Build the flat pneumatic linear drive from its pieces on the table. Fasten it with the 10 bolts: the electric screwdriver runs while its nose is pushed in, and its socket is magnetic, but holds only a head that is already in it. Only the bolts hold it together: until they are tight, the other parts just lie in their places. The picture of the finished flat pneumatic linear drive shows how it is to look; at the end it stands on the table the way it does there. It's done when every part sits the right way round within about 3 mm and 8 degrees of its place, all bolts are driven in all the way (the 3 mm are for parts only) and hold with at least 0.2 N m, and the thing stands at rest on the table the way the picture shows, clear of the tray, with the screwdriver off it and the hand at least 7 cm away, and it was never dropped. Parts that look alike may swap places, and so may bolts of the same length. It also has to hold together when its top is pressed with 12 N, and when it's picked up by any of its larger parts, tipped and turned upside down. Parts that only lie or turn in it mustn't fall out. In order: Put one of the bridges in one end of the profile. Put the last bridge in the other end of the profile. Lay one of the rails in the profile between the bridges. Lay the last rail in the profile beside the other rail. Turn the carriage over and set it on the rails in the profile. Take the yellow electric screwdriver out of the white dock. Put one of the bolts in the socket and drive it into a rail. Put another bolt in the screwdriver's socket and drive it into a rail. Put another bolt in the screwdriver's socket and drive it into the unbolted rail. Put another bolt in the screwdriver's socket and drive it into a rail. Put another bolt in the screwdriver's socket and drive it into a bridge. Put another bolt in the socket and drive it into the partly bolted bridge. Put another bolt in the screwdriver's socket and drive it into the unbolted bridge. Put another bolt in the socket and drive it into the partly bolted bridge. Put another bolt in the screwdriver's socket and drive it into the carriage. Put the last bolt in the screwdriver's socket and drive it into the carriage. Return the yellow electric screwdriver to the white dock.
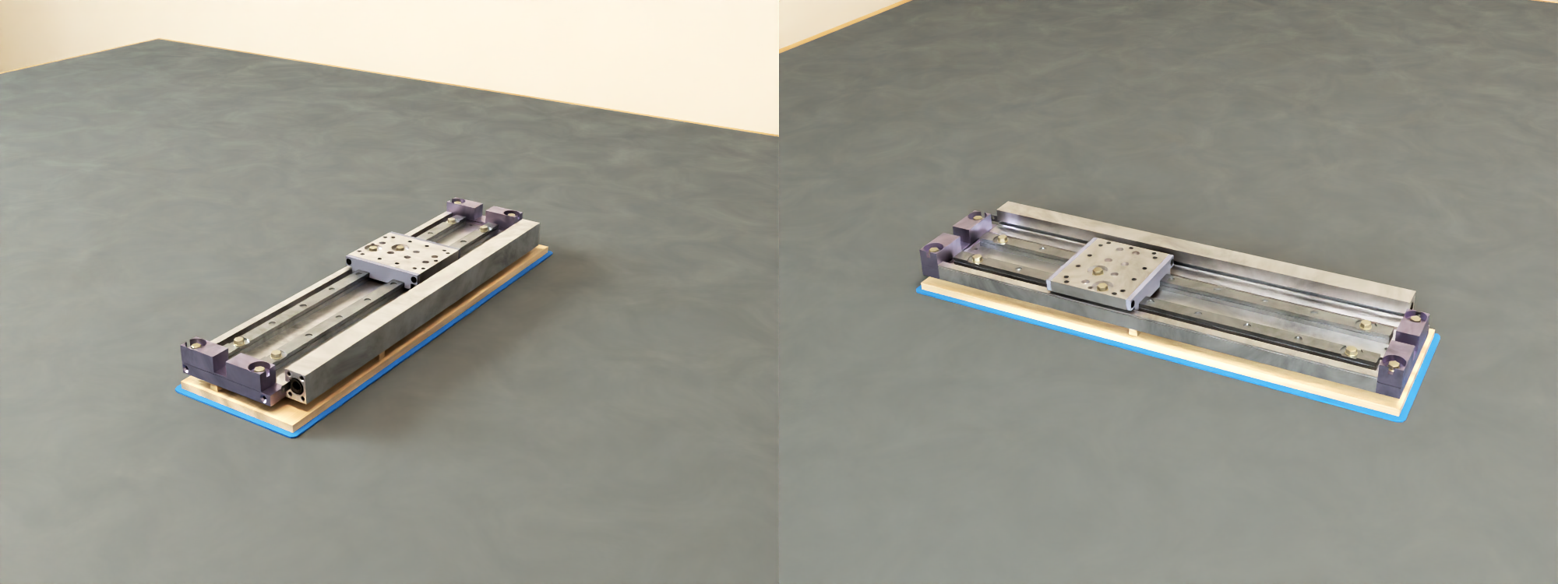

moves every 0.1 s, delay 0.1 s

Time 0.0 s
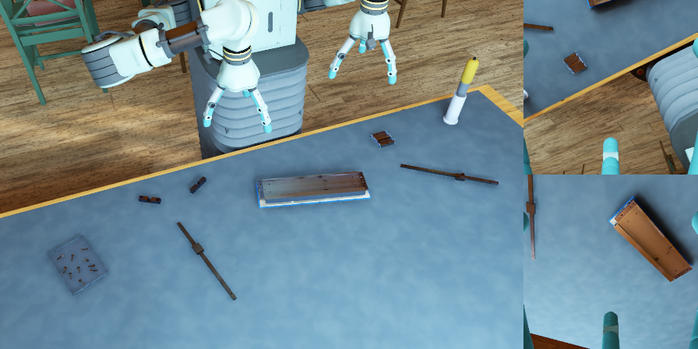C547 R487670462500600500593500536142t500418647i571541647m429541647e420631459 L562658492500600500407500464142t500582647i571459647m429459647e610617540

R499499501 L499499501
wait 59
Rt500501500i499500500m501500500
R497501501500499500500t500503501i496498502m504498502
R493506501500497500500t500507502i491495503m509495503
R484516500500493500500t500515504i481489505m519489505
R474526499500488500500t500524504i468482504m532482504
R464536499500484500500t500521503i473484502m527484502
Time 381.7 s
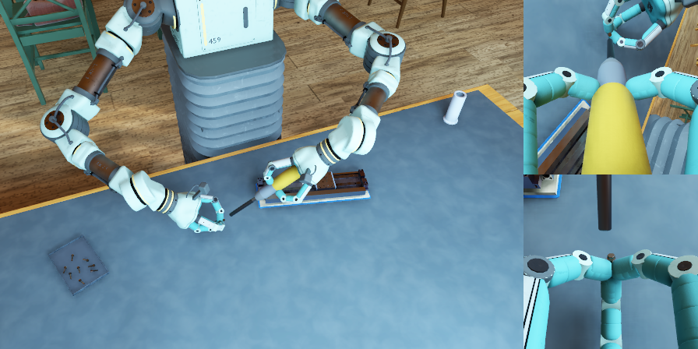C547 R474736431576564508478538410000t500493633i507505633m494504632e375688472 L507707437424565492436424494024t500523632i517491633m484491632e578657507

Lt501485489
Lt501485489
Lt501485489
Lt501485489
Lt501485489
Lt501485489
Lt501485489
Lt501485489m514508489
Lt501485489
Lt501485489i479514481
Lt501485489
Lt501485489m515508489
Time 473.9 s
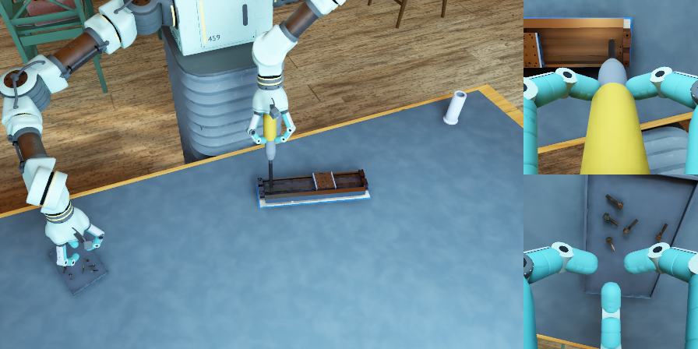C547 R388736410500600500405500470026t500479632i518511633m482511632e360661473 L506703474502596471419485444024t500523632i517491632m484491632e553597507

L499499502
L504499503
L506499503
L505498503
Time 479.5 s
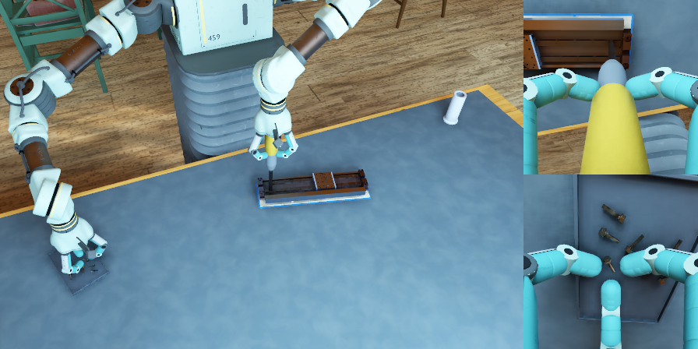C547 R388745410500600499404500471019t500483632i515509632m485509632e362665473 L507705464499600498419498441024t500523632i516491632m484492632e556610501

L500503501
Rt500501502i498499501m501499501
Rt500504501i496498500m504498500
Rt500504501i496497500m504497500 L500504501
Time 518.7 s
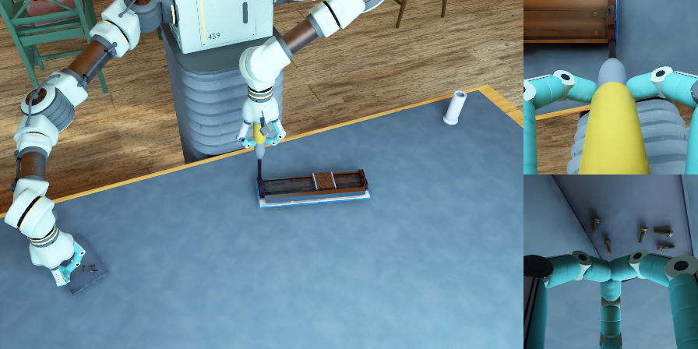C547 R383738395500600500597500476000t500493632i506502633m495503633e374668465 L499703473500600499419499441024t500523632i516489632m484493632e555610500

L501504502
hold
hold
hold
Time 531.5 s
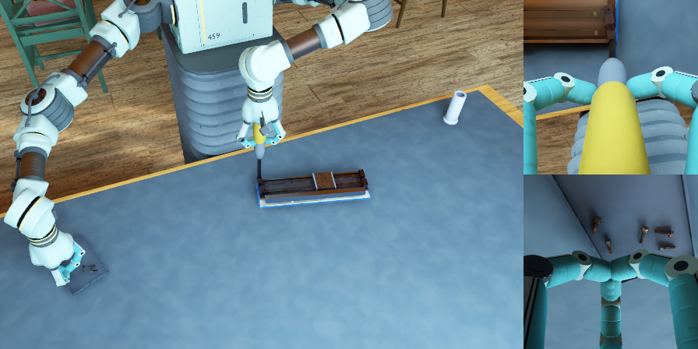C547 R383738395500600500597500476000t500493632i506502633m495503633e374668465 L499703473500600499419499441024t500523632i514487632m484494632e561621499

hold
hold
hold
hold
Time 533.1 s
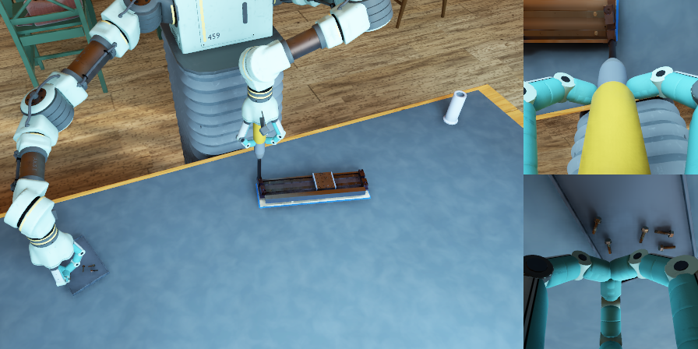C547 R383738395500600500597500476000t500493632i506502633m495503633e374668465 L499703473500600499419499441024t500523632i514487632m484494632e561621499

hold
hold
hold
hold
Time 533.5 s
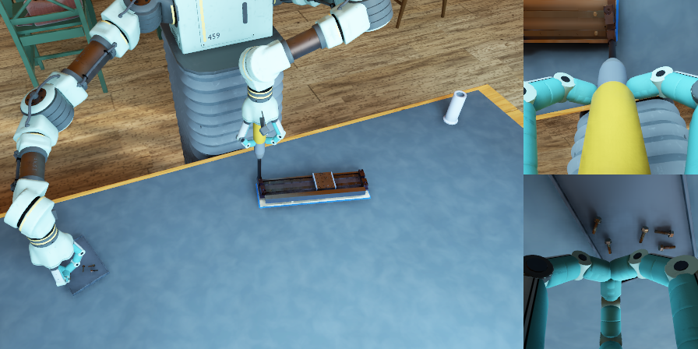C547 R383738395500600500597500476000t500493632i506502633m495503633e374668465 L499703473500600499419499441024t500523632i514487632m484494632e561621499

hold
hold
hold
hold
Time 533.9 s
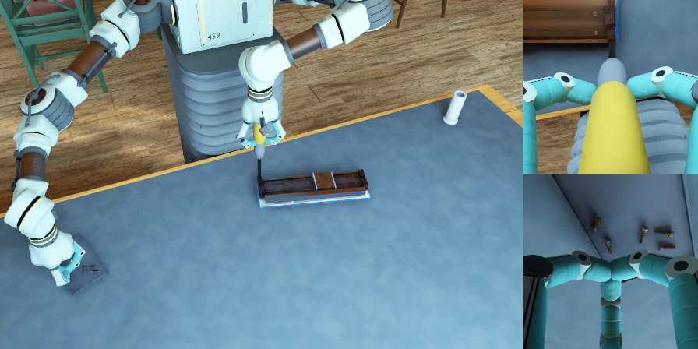C547 R383738395500600500597500476000t500493632i506502633m495503633e374668465 L499703473500600499419499441024t500523632i514487632m484494632e561621499

hold
hold
hold
hold
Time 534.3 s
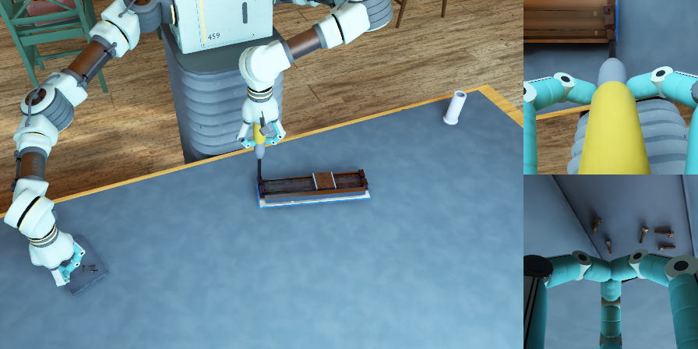C547 R383738395500600500597500476000t500493632i506502633m495503633e374668465 L499703473500600499419499441024t500523632i514487632m484494632e561621499

hold
hold
hold
hold
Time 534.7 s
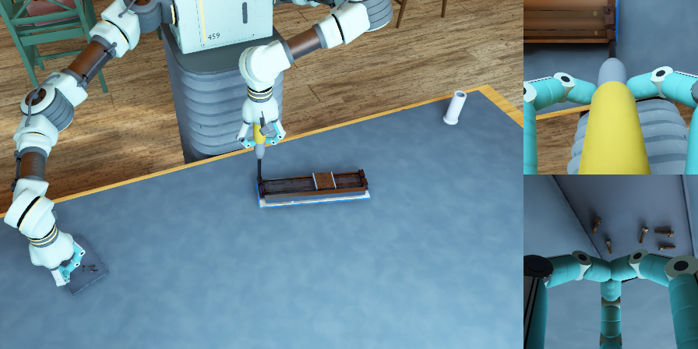C547 R383738395500600500597500476000t500493632i506502633m495503633e374668465 L499703473500600499419499441024t500523632i514487632m484494632e561621499

Li482515483
hold
hold
hold
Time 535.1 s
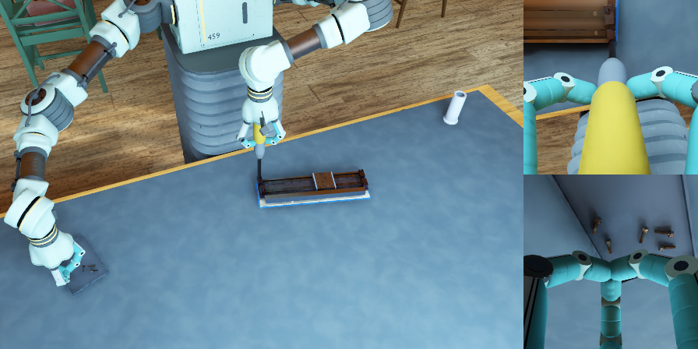C547 R383738395500600500597500476000t500493632i506502633m495503633e374668465 L499703473500600499419499441024t500523632i514487632m484494632e561621499

hold
hold
hold
hold
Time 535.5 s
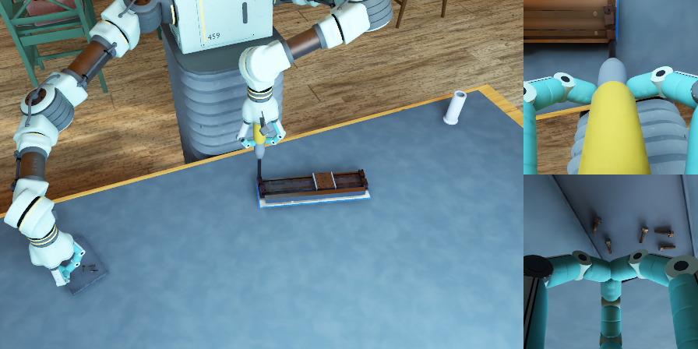C547 R383738395500600500597500476000t500493632i506502633m495503633e374668465 L499703473500600499419499441024t500523632i514487632m484494632e561621499

hold
hold
hold
hold
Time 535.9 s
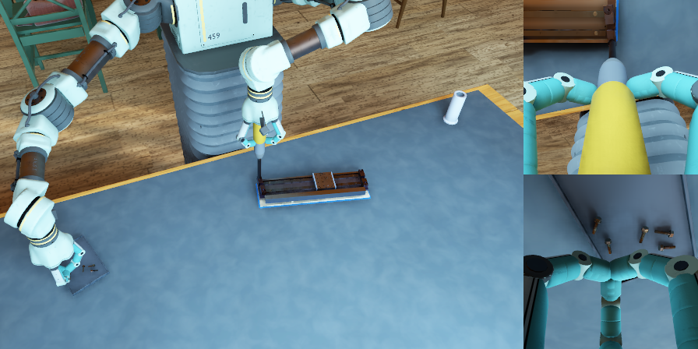C547 R383738395500600500597500476000t500493632i506502633m495503633e374668465 L499703473500600499419499441024t500523632i514487632m484494632e561621499

hold
hold
hold
hold
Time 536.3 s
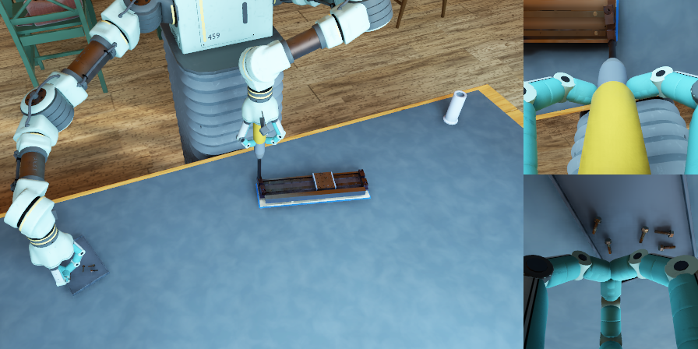C547 R383738395500600500597500476000t500493632i506502633m495503633e374668465 L499703473500600499419499441024t500523632i514487632m484494632e561621499

hold
hold
hold
hold
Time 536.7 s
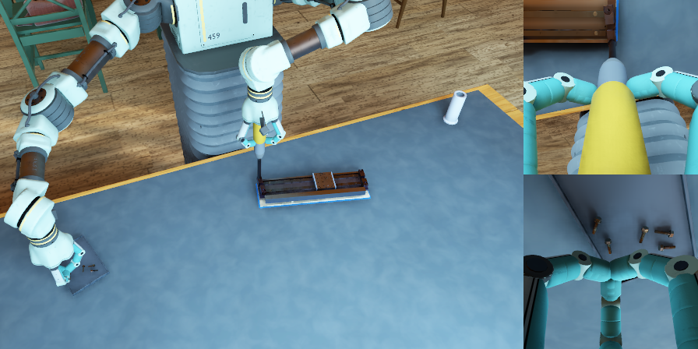C547 R383738395500600500597500476000t500493632i506502633m495503633e374668465 L499703473500600499419499441024t500523632i514487632m484494632e561621499

hold
hold
hold
hold
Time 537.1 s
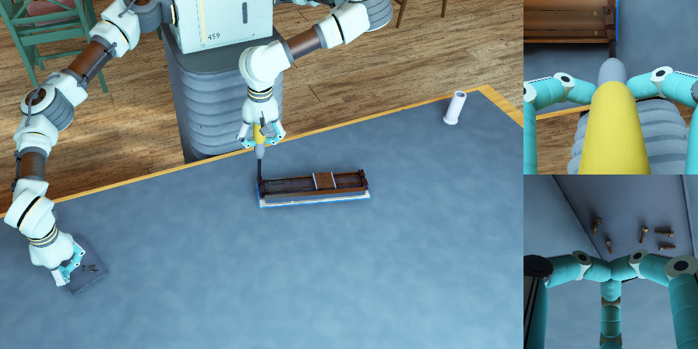C547 R383738395500600500597500476000t500493632i506502633m495503633e374668465 L499703473500600499419499441024t500523632i514487632m484494632e561621499

hold
hold
hold
hold
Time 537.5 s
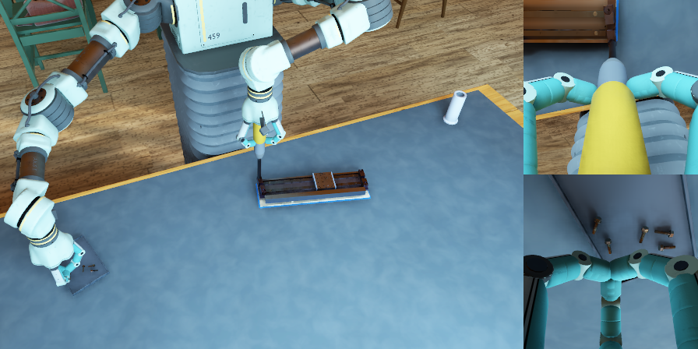C547 R383738395500600500597500476000t500493632i506502633m495503633e374668465 L499703473500600499419499441024t500523632i514487632m484494632e561621499

hold
hold
hold
hold
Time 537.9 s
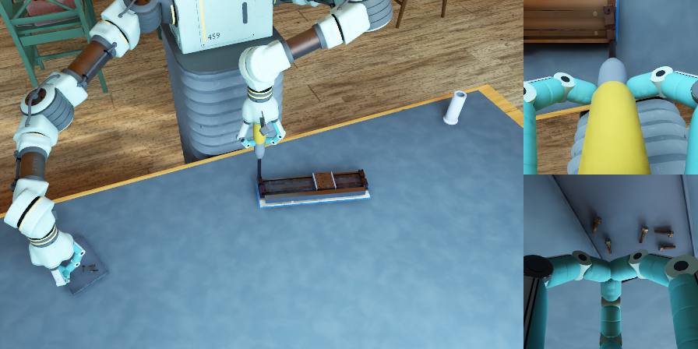C547 R383738395500600500597500476000t500493632i506502633m495503633e374668465 L499703473500600499419499441024t500523632i514487632m484494632e561621499

hold
hold
hold
hold
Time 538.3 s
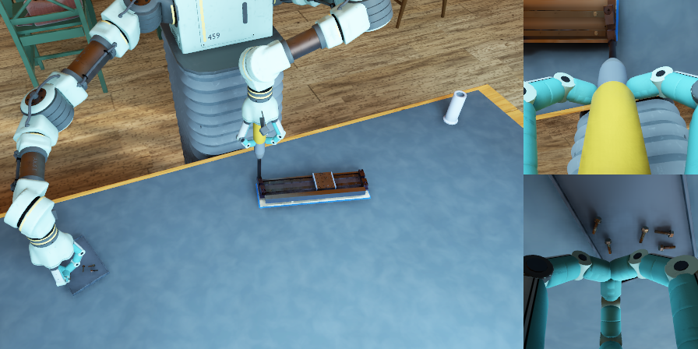C547 R383738395500600500597500476000t500493632i506502633m495503633e374668465 L499703473500600499419499441024t500523632i514487632m484494632e561621499

hold
hold
hold
hold
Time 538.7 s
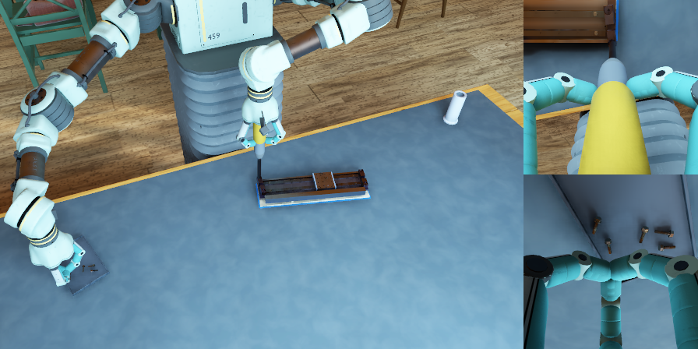C547 R383738395500600500597500476000t500493632i506502633m495503633e374668465 L499703473500600499419499441024t500523632i514487632m484494632e561621499

hold
hold
hold
hold
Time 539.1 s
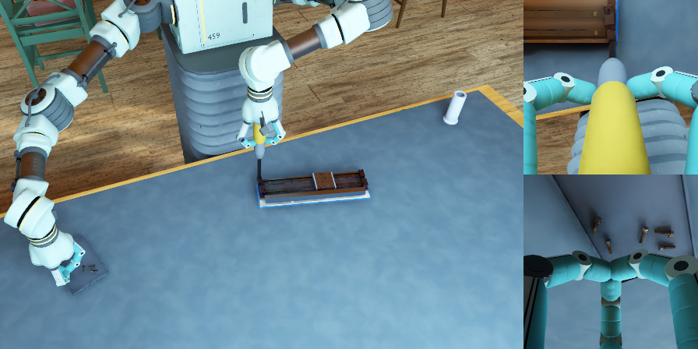C547 R383738395500600500597500476000t500493632i506502633m495503633e374668465 L499703473500600499419499441024t500523632i514487632m484494632e561621499

hold
Lm518508485
hold
hold
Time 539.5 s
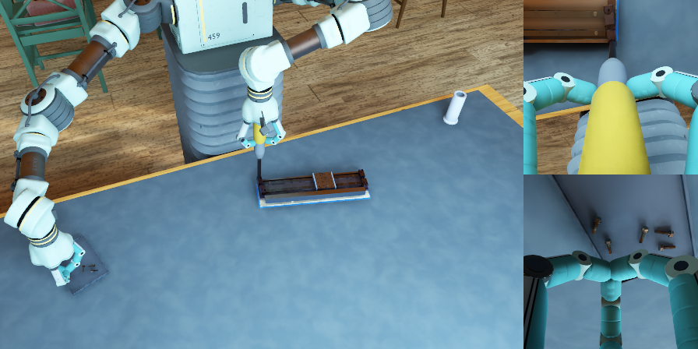C547 R383738395500600500597500476000t500493632i506502633m495503633e374668465 L499703473500600499419499441024t500523632i514487632m484494632e561621499

hold
hold
hold
hold
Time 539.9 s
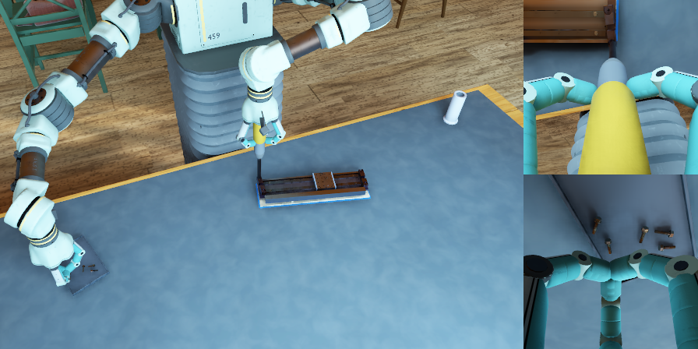C547 R383738395500600500597500476000t500493632i506502633m495503633e374668465 L499703473500600499419499441024t500523632i514487632m484494631e561621499

hold
hold
hold
hold
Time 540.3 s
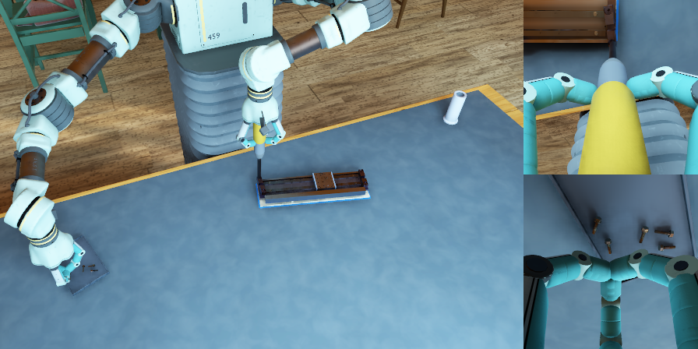C547 R383738395500600500597500476000t500493632i506502633m495503633e374668465 L499703473500600499419499441024t500523632i514487632m484494631e561621499

hold
L500502502
L500501502
L501499502
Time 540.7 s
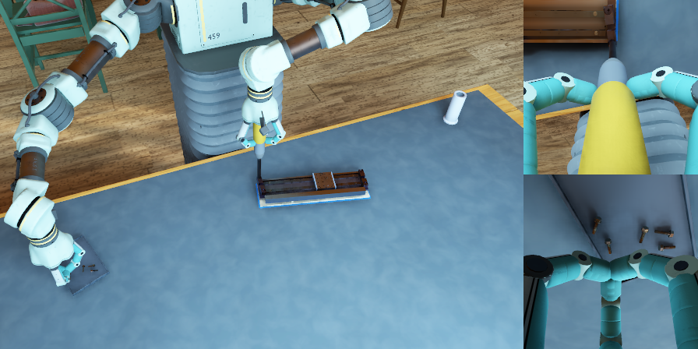C547 R383738395500600500597500476000t500493632i506502633m495503633e374668465 L499703473500600499419499441024t500523632i514487632m484494631e561621499

L501498502
L501498503
L500498503
hold
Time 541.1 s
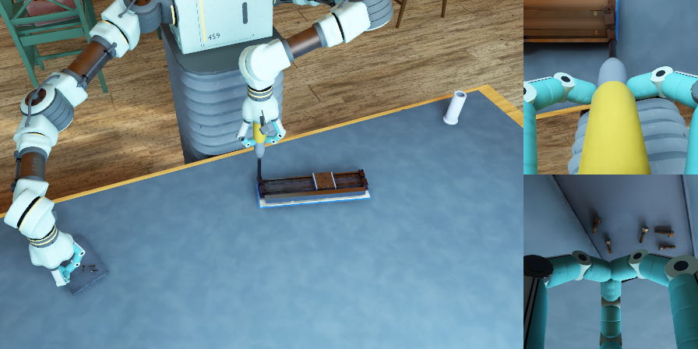C547 R383738395500600500597500476000t500493632i506502633m495503633e374668465 L499702473500600499419500441023t500523632i514487632m484494632e561620499

R501498502 L500498502
hold
L501498501
hold
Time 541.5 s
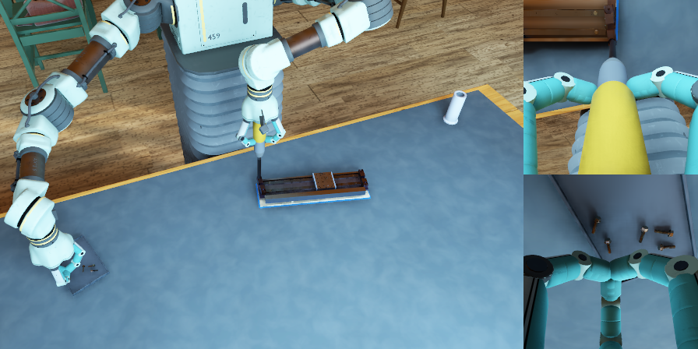C547 R383738395500600500597500476000t500493632i506502633m495503633e374668465 L499702473500600500419500441023t500523632i515488632m485494632e561620499

hold
L500499501
L500499500
hold
L501499500
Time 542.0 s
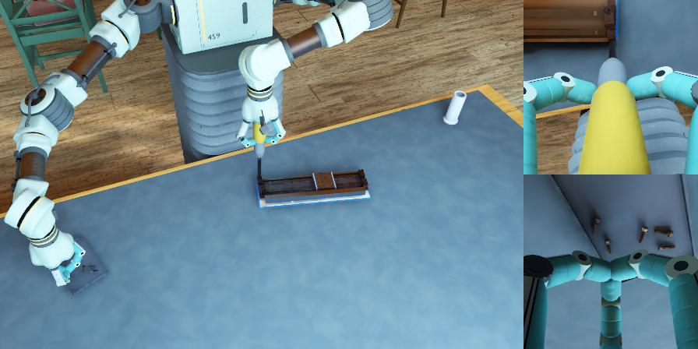C547 R383738395500600500597500476000t500493632i506502633m495503633e374668465 L499702473500600500419500441024t500523632i514488632m485494632e561620499

hold
L502499500
hold
hold
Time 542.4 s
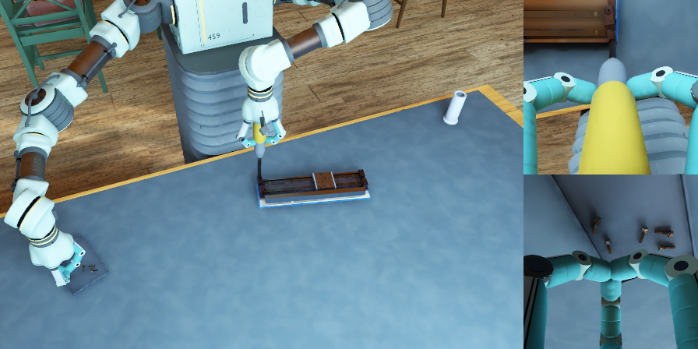C547 R383738395500600500597500476000t500493632i506502633m495503633e374668465 L499702473500600500419500441023t500523632i514488632m484494632e561620499

hold
hold
hold
Li482515482
hold
hold
Lm518509486
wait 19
Lm517509486
hold
hold
hold
hold
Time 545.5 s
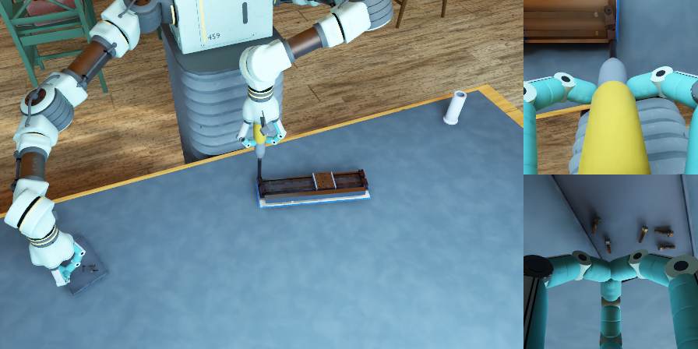C547 R383738395500600500597500476000t500493632i506502633m495503633e374668465 L499702473500600500419500441023t500523632i514488632m484494632e561620499

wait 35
Lm517509487
hold
hold
hold
hold
hold
hold
hold
hold
hold
hold
hold
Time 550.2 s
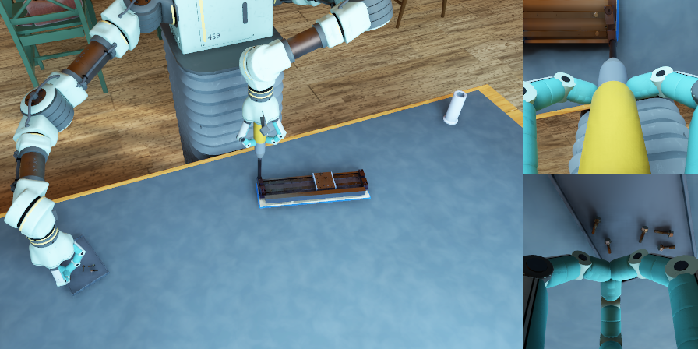C547 R383738395500600500597500476000t500493632i506502633m495503633e374668465 L499702473500600500419500441023t500523632i514488632m484494632e561620499

hold
L501498502
L501497502
hold
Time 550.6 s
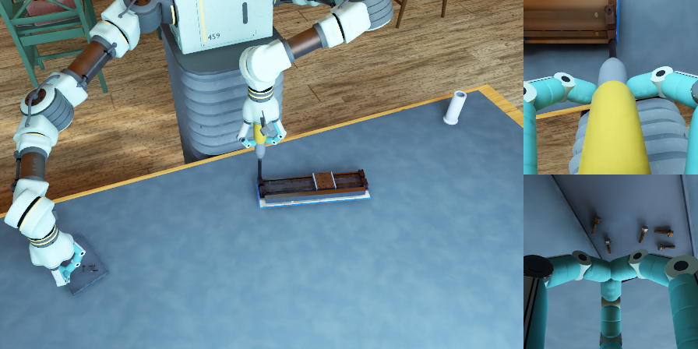C547 R383738395500600500597500476000t500493632i506502633m495503633e374668465 L499702473500600500419500441023t500523632i514488632m484494632e561620499

L500496502
hold
hold
hold
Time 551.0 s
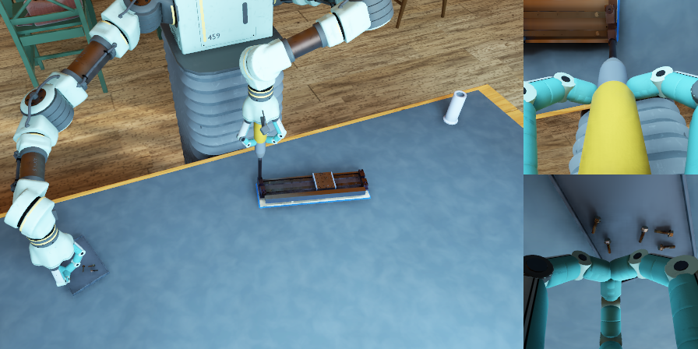C547 R383738395500600500597500476000t500493632i506502633m495503633e374668465 L499702473500600500419500441023t500523633i514488632m484494632e561620499

hold
L501498501
hold
hold
hold
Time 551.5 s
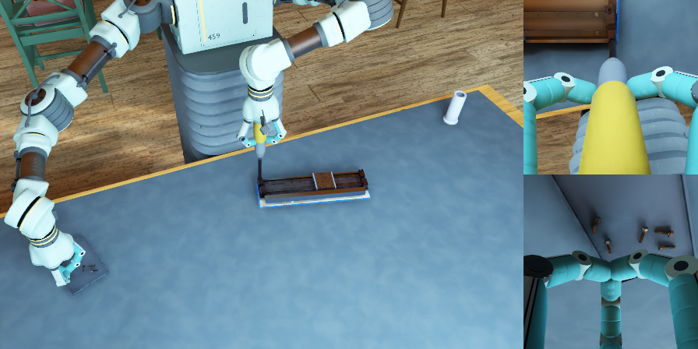C547 R383738395500600500597500476000t500493632i506502633m495503633e374668465 L499702473500600500419500441023t500523633i514488632m484494632e561620499

hold
hold
hold
hold
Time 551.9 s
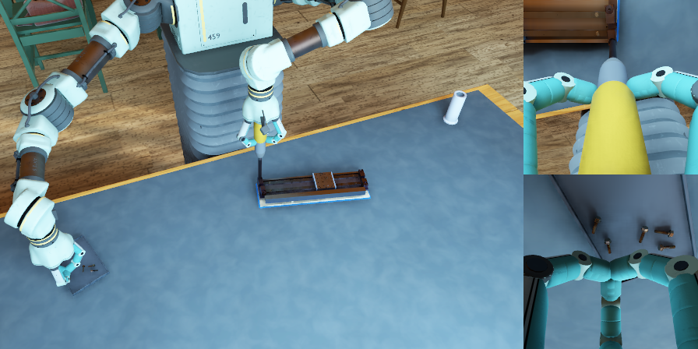C547 R383738395500600500597500476000t500493632i506502633m495503633e374668465 L499702473500600500419500441023t500523633i514488632m484494632e561620499

hold
hold
hold
hold
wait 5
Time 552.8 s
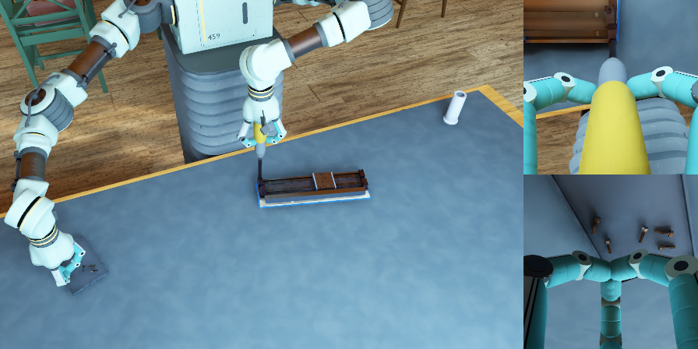C547 R383738395500600500597500476000t500493632i506502633m495503633e374668465 L499702473500600500419500441023t500523633i514488632m484494632e561620499

hold
hold
hold
hold
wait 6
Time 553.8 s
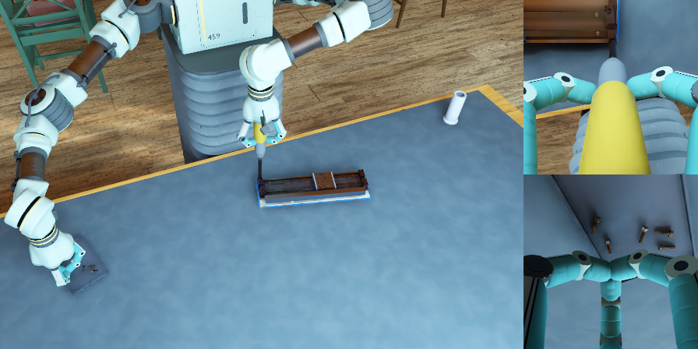C547 R383738395500600500597500476000t500493632i506502633m495503633e374668465 L499702473500600500419500441023t500523633i514488632m484494632e561620499

hold
hold
hold
hold
hold
hold
hold
hold
hold
Li481515481
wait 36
L501498501
hold
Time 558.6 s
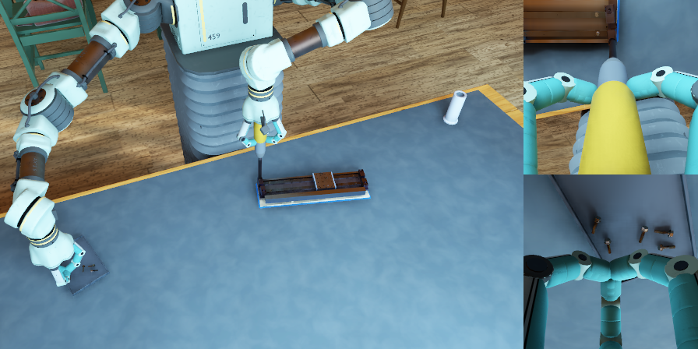C547 R383738395500600500597500476000t500493632i506502633m495503633e374668465 L499702473500600500419500441023t500523633i514488632m484494632e561620499

L501498500
hold
L501498501
hold
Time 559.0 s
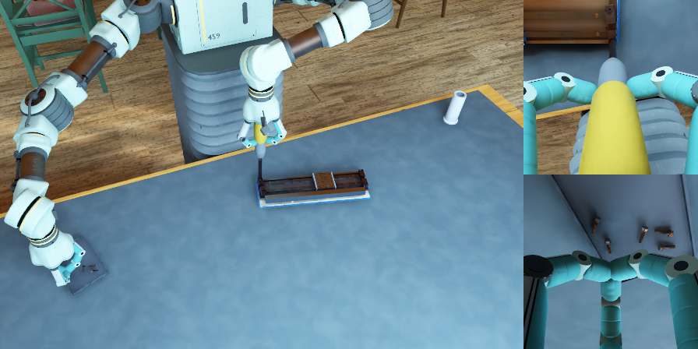C547 R383738395500600500597500476000t500493632i506502633m495503633e374668465 L500702472500600500419500441023t500523633i514488632m484494632e561620499

hold
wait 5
Li482515481
L500499502
hold
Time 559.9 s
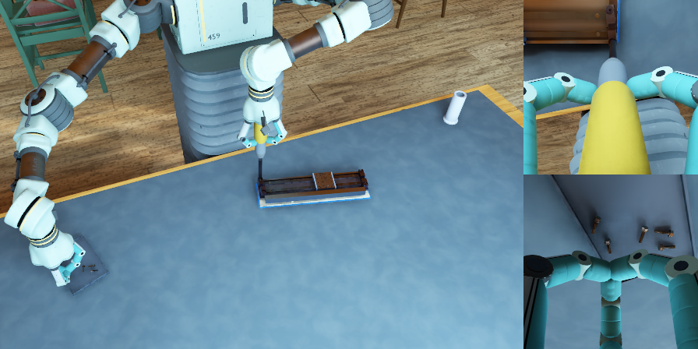C547 R383738395500600500597500476000t500493632i506502633m495503633e374668465 L500702472500600500419500441023t500523633i514488632m484494632e561620499

hold
L501499501
hold
hold
